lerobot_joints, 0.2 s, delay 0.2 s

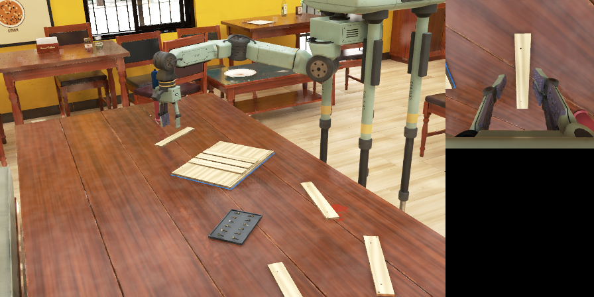R joints 50 101 -94 72 -78 90 -12, 827 -153 73, -1 0 -100, 55 -84 -1, 52. Torso joints 590. Base. Camera 1301 1536 690, -35 -85 -39, -92 40 -5
{"j1.pos": 50.3, "j2.pos": 100.6, "j3.pos": -93.7, "j4.pos": 71.5, "j5.pos": -78.3, "j6.pos": 90.4, "j7.pos": -12.2, "grip.pos": 43, "t1.pos": 590.4, "forward.pos": 0.0, "left.pos": 0.0, "turn_left.pos": 0.0}

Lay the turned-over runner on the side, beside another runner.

{"j1.pos": 46.5, "j2.pos": 99.9, "j3.pos": -94.4, "j4.pos": 67.1, "j5.pos": -79.1, "j6.pos": 90.1, "j7.pos": -12.9, "grip.pos": 43, "t1.pos": 590.4, "forward.pos": 0.0, "left.pos": 0.2, "turn_left.pos": 0.0}
